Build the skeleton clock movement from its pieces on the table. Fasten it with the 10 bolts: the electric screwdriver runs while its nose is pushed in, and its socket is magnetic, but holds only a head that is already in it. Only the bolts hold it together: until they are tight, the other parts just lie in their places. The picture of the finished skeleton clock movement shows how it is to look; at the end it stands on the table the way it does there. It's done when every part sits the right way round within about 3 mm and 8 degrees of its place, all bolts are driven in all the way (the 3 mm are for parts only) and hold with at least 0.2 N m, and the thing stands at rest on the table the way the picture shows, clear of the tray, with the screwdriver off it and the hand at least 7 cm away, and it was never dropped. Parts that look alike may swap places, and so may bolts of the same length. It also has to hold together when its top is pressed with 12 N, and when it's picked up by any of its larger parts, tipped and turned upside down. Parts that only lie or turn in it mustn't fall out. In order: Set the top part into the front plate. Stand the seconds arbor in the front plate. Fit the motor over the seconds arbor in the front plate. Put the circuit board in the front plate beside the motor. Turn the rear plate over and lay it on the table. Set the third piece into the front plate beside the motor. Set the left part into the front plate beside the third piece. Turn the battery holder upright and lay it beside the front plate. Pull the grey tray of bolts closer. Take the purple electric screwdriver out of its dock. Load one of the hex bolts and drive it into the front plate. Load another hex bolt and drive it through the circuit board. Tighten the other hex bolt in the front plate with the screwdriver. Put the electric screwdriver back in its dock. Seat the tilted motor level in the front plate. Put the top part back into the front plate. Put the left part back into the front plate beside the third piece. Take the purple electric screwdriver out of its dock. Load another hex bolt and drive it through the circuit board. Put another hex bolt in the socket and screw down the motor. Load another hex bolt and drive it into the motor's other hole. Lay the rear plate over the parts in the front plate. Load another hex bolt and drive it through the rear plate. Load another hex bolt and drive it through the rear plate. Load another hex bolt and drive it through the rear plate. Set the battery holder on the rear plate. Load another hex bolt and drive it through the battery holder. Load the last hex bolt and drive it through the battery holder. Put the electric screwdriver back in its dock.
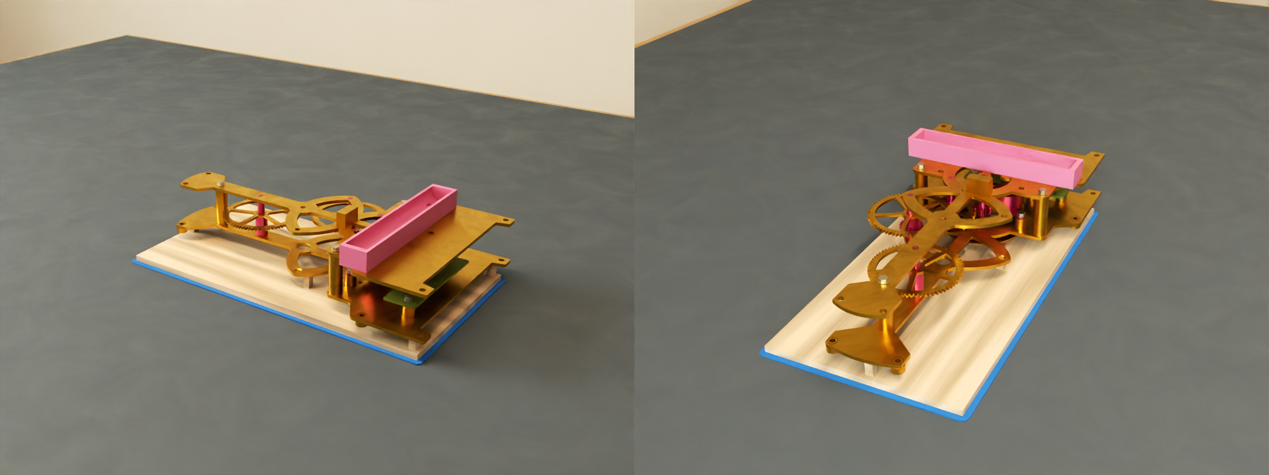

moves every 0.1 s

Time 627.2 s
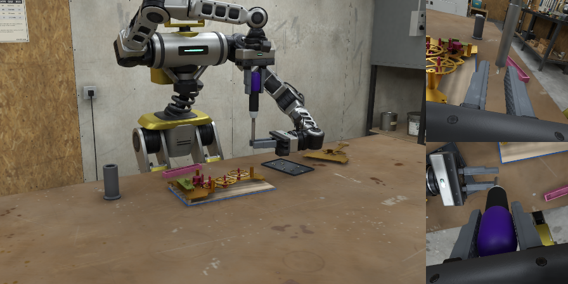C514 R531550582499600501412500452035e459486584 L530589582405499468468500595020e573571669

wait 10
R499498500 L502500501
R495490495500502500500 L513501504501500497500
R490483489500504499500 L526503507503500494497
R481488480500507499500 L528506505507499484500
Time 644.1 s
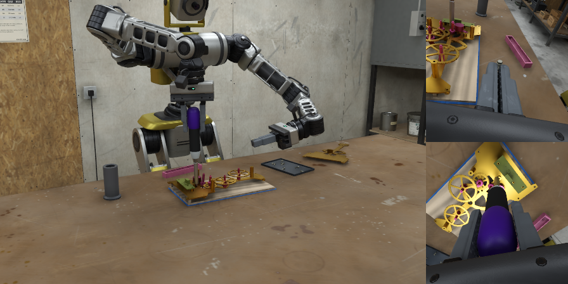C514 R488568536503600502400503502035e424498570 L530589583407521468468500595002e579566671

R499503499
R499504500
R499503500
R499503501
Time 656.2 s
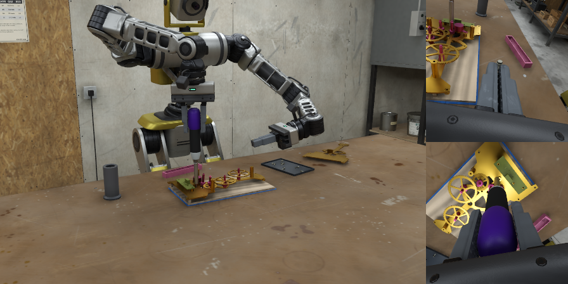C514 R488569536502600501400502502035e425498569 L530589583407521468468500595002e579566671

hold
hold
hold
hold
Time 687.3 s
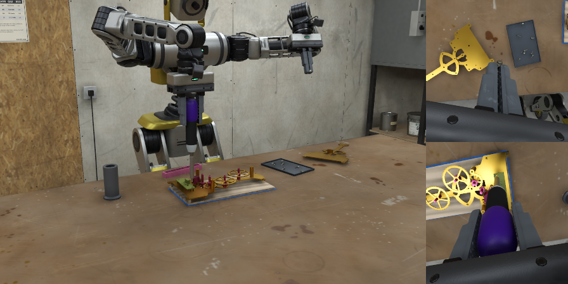C514 R486561529499600502412500452035e428499569 L580539624510590458403500476002e596520709

hold
hold
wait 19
R500500500
R500505500
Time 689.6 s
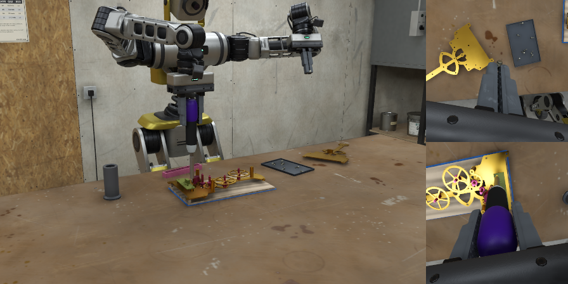C514 R486562529499600502412500452035e428499569 L580539624510590458403500476002e596520708

R500509500
R500508501
R500503501
R500501500
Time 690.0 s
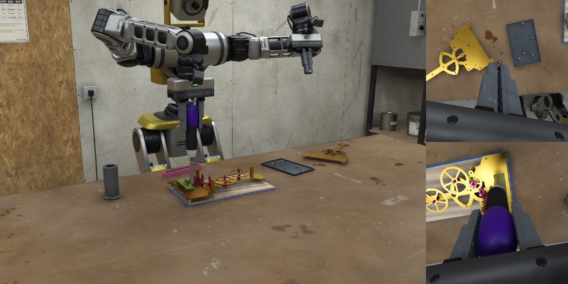C514 R486565529499600502412500452035e427500569 L580539624510590458403500476002e596520708

R500502500
R500503500
R500502501
hold
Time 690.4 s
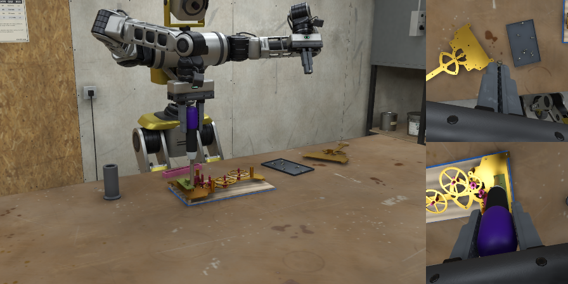C514 R486566529499600502412500452035e427501569 L580539624510590459403500476002e596520708

R500499500
hold
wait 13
R499499501
hold
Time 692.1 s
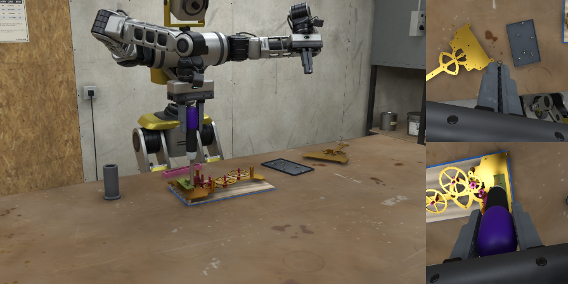C514 R486566529499600502412500452035e427501569 L580539624510590459403500476002e596520708

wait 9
R500499500
hold
hold
R500499500
hold
hold
hold
hold
hold
R500502500
R500504500
R500505500
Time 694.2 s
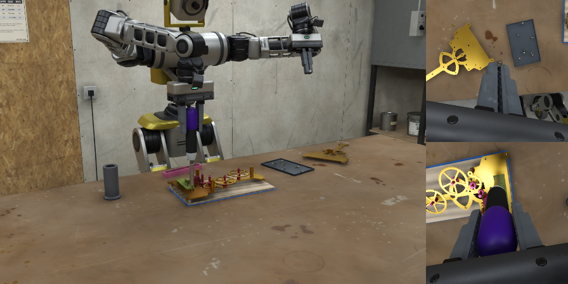C514 R486567529499600502412500452035e427501568 L580539624510590458403500476002e596520708

R500507500
hold
R500505500
hold
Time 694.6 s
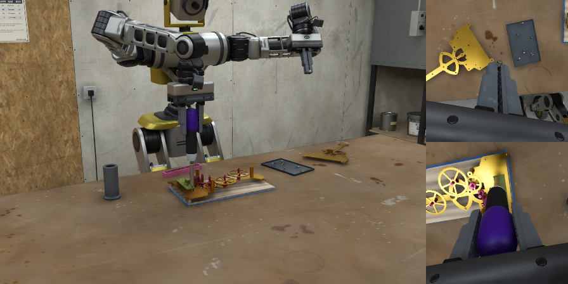C514 R486567529499600502412500452035e428501568 L580539624510590458403500476002e596520709

R500505500
hold
hold
hold
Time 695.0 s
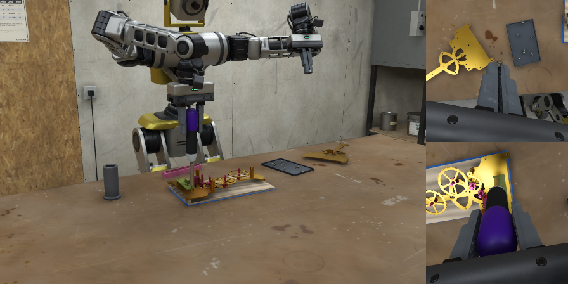C514 R486568529499600502412500452035e428501568 L580539624510590458403500476002e596520709

R500505500
hold
R499505500
hold
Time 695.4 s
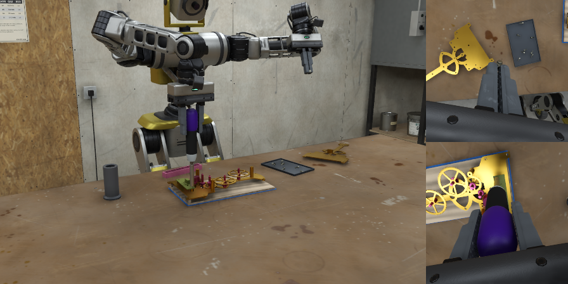C514 R486568529499600501412500452035e428501568 L580539624510590458403500476002e596520709

R499505500
hold
R499506500
hold
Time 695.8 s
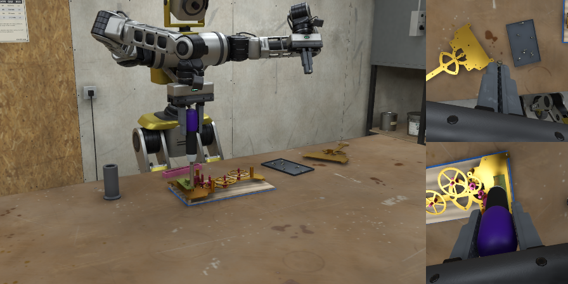C514 R486568529499600501412500452035e427502568 L580539624510590458403500476002e596520708

hold
hold
hold
hold
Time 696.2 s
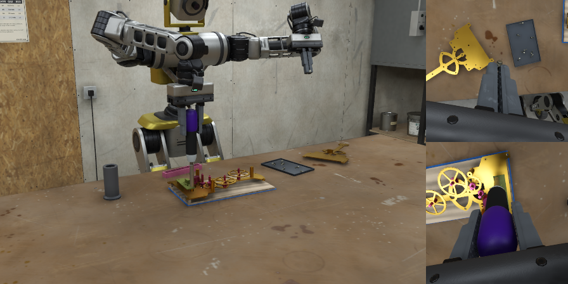C514 R486568529500600501412500452035e427502568 L580539624510590458403500476002e596520708

R500505500
hold
hold
hold
